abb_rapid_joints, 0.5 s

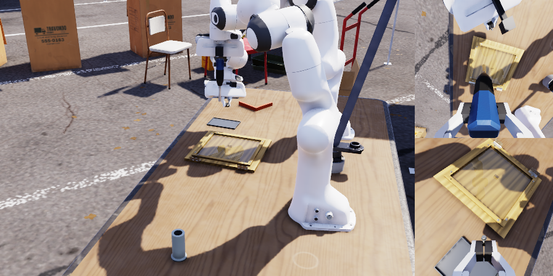R joints -13 14 18 135 41 56 25, 502 -236 138, -26 58 -77, 80 58 16, 2. L joints 7 19 46 94 -14 73 -25, 501 -101 373, 0 -2 -100, -98 -18 0, 32. Camera 34 1705 901, 25 -87 -43, -96 -28 0
T_ROB_R: MoveAbsJ [-13.5,13.8,18.1,134.8,40.7,55.6,24.7], vmax, fine, tool0;
T_ROB_R: g_MoveTo 1.7;
T_ROB_L: MoveAbsJ [6.5,19.3,46.1,93.7,-14.1,72.5,-24.8], vmax, fine, tool0;
T_ROB_L: g_MoveTo 32.3;

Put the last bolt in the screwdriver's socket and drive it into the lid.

T_ROB_R: MoveAbsJ [-21.2,23.9,24.3,130.6,67.5,74.6,27.2], vmax, fine, tool0;
T_ROB_R: g_MoveTo 0.3;
T_ROB_L: MoveAbsJ [6.6,19.3,46.0,93.5,-14.2,72.7,-24.7], vmax, fine, tool0;
T_ROB_L: g_MoveTo 0.0;
